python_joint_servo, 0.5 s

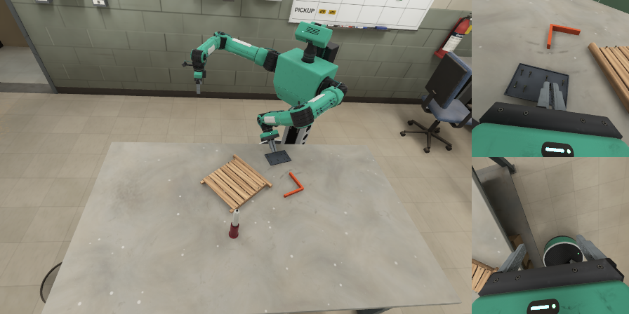R joints 110 68 -101 99 -82 96 -106, 558 -442 252, -1 0 -100, -69 -73 0, 106. L joints 97 6 -129 115 80 -106 2, 441 153 51, 26 76 -60, 95 -33 0, 6. Torso joints 569. Base. Camera 1427 716 1127, -51 -46 -73, -72 69 8
right.servo_j([1.913, 1.182, -1.764, 1.730, -1.423, 1.672, -1.842])
right.gripper.move(0.106)
left.servo_j([1.691, 0.106, -2.250, 2.014, 1.396, -1.844, 0.031])
left.gripper.move(0.006)
torso.move(0.569)
base.move(0.000, 0.000, 0.000)

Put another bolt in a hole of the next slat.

right.servo_j([1.912, 1.183, -1.765, 1.731, -1.424, 1.670, -1.842])
left.servo_j([1.743, 0.291, -2.055, 1.819, 1.486, -1.637, -0.250])
left.gripper.move(0.000)
torso.move(0.570)
